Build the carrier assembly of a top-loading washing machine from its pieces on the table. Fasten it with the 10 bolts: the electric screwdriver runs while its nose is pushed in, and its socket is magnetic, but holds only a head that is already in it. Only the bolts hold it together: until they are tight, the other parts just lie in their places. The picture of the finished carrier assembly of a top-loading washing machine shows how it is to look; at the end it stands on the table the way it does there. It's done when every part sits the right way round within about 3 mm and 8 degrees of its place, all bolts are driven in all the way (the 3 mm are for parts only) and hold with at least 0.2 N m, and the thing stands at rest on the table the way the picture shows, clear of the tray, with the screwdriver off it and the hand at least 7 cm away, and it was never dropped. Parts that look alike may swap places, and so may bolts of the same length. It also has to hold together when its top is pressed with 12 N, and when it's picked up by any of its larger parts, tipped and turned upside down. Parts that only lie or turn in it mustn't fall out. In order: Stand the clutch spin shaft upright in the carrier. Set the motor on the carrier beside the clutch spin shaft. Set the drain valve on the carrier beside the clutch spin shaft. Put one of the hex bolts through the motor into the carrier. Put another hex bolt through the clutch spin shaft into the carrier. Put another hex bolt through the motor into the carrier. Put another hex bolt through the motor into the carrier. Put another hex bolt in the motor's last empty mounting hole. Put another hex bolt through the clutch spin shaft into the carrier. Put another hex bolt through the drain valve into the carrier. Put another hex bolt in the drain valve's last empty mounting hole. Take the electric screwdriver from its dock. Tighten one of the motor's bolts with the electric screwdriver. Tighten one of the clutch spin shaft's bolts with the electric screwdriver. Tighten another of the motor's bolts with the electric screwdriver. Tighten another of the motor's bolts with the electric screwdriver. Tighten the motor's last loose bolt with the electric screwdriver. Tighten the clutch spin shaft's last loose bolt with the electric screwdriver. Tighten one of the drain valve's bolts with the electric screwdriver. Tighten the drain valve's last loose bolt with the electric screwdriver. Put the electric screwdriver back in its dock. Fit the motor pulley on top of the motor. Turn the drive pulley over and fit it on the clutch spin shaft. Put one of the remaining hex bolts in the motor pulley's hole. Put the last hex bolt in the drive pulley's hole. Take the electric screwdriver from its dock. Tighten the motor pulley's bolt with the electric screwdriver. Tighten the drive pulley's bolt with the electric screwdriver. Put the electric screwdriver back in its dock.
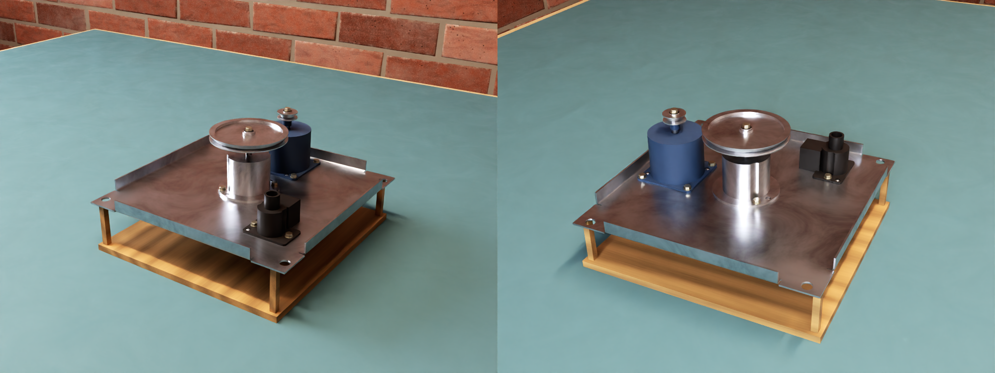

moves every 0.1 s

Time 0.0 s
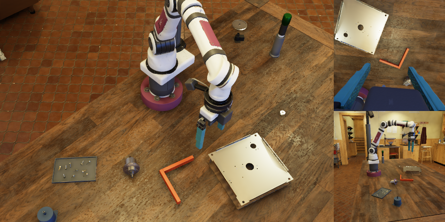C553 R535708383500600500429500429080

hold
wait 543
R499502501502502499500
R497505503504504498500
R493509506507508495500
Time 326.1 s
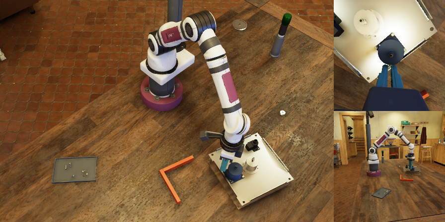C553 R553762389500600500469500405006

hold
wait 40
R500501500
R500503500
R500504500
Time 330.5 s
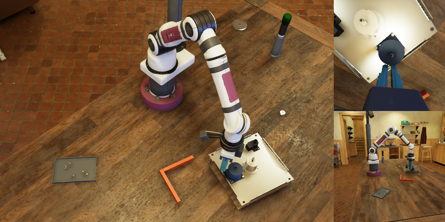C553 R553763389500600500469500405006

R501505499
R501505499
R501504500
R500503500
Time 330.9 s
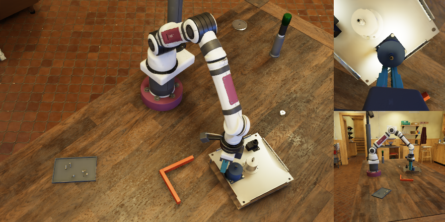C553 R553765389500600500469500405006

R500503500
R500502499
hold
R501500500
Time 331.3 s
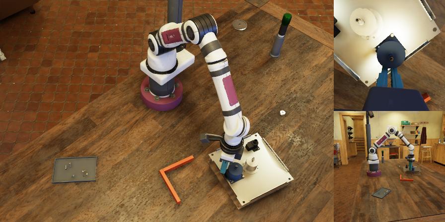C553 R553765389500600500469500405006

R501500501
R500500501
hold
R499500500
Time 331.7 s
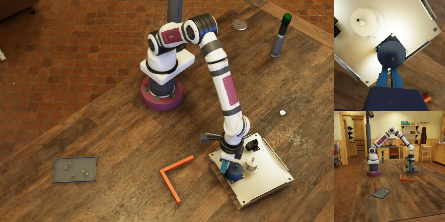C553 R553765389500600500469500405006

hold
R500501500
hold
R501501500
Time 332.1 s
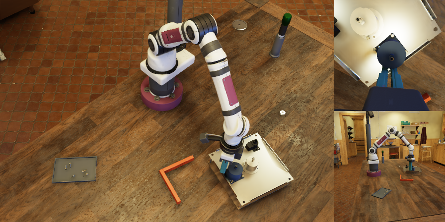C553 R553766389500600500469500405006

hold
hold
hold
hold
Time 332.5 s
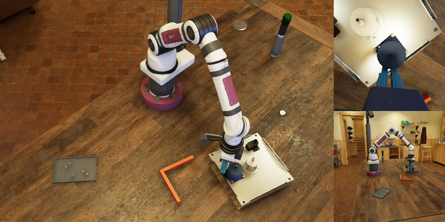C553 R553766389500600500469500405006

hold
hold
hold
hold
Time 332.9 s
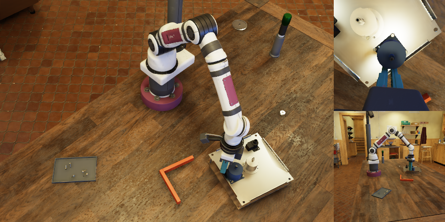C553 R553766389500600500469500405006

hold
hold
hold
hold
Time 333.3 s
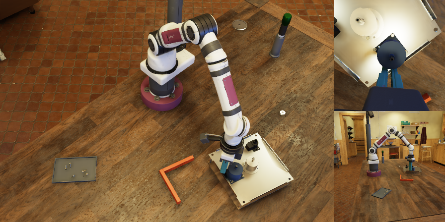C553 R553766389500600500469500405006

hold
hold
hold
hold
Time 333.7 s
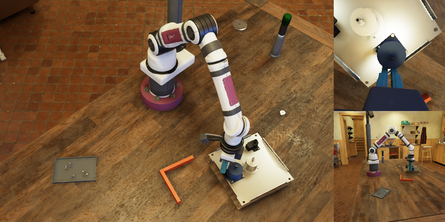C553 R553766389500600500469500405006

hold
hold
hold
hold
hold
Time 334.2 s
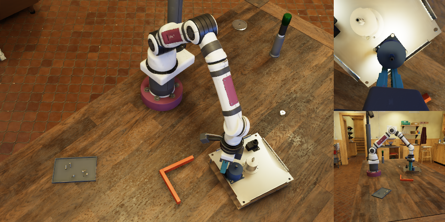C553 R553766389500600500469500405006

hold
hold
hold
hold
hold
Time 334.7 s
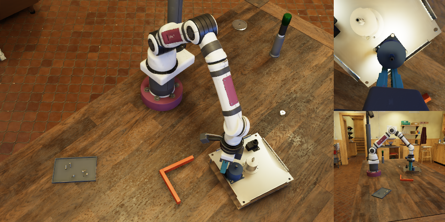C553 R553766389500600500469500405006

hold
hold
hold
hold
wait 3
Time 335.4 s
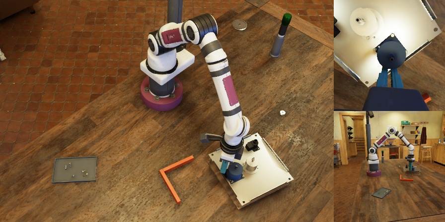C553 R553766389500600500469500405006

hold
hold
hold
hold
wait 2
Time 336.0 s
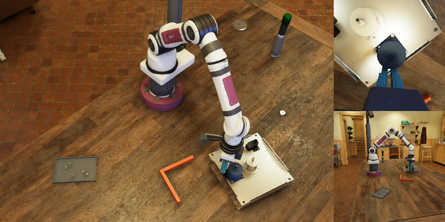C553 R553766389500600500469500405006

hold
hold
hold
hold
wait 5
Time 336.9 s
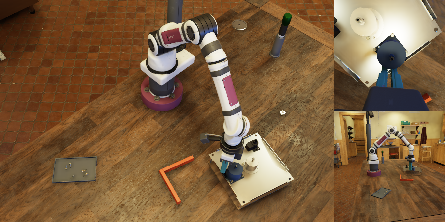C553 R553766389500600500469500405006

hold
hold
hold
hold
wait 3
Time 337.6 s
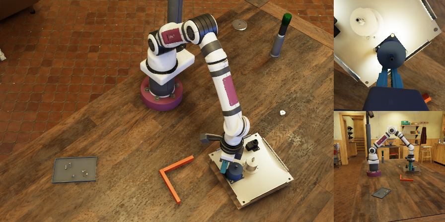C553 R553766389500600500469500405006

hold
hold
hold
hold
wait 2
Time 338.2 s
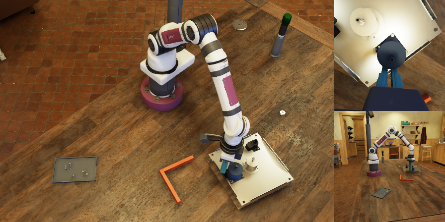C553 R553766389500600500469500405006

hold
hold
hold
hold
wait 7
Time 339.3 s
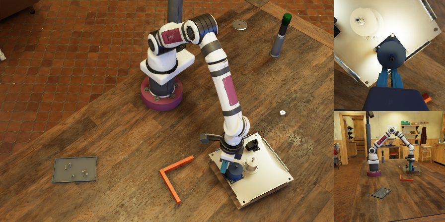C553 R553766389500600500469500405006

hold
hold
hold
hold
hold
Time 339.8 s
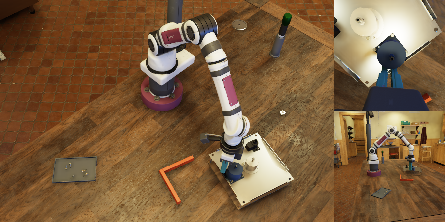C553 R553766389500600500469500405006

hold
hold
hold
hold
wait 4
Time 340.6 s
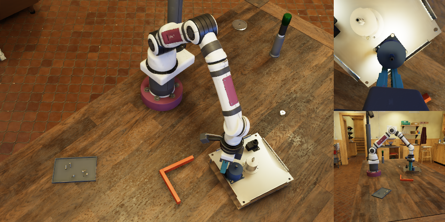C553 R553766389500600500469500405006

hold
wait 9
R500500500500500500504
hold
hold
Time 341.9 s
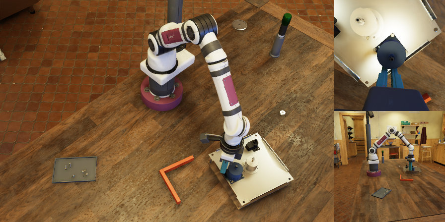C553 R553766389500600500469500405010

hold
hold
R500498500
R499496500
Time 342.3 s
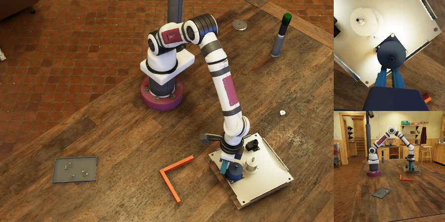C553 R553766389500600500469500405010

R497493500
R493490500501501500500
R486490501501502500500
R478492502500503500500
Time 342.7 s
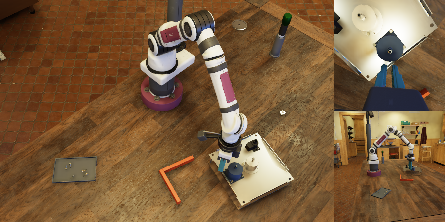C553 R550762389500600501468501405010

R468495503500505500500
R460498502500506500515
R455501502500507501500
R451504502500507501500
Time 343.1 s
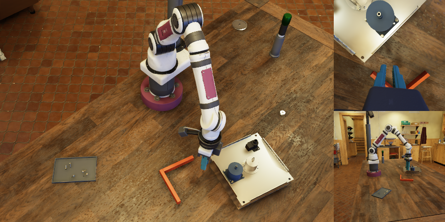C553 R534761390501600500460500408020

R448506502500507501500
R447506502500508501500
R448506503500508501500
R449506503500508501500
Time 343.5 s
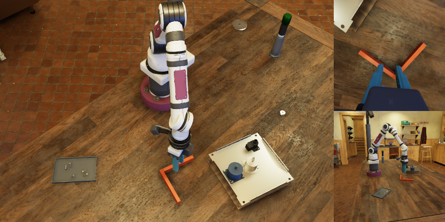C553 R513763391501600500450500413025

R449506502501508502500
R448506501500507502500
R448506501500507501500
R450507502500508501500
